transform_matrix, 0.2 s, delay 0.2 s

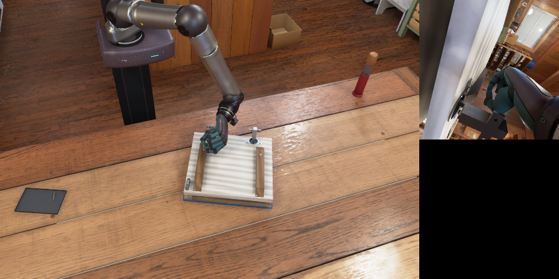R 528 168 92, 17 -93 -32, 98 18 -1, 0, tips 18 40 106, 20 53 107, 7 44 68, -10 42 60, -21 40 55. Base. Camera 1364 -77 1087, -64 21 -74, 30 95 1
matrix: -0.065 0.984 0.168 0.528 0.309 0.180 -0.934 0.168 -0.949 -0.009 -0.315 0.092; gripper: 0.000; thumb: 0.018 0.040 0.106; index: 0.020 0.053 0.107; middle: 0.007 0.044 0.068; ring: -0.010 0.042 0.060; little: -0.021 0.040 0.055
base: 0.000 0.000 0.000

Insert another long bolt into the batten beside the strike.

matrix: -0.065 0.984 0.168 0.527 0.309 0.180 -0.934 0.166 -0.949 -0.009 -0.315 0.091; gripper: 0.001; thumb: 0.017 0.041 0.106; index: 0.020 0.051 0.106; middle: 0.007 0.044 0.067; little: -0.022 0.040 0.055
